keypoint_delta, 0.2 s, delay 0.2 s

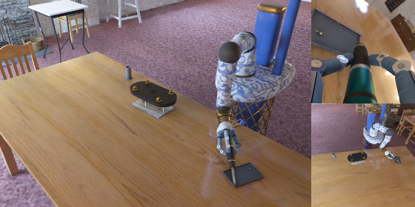R 328 875 959, -5 33 -94, -97 -24 -4, 21, tips 0 -25 145, 15 8 146, -12 6 146. Base. Camera 933, 0 54 84, 100 0 0

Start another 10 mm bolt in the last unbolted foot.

R502500493496496500503506503t498533481i470478474m529476473 B500500500
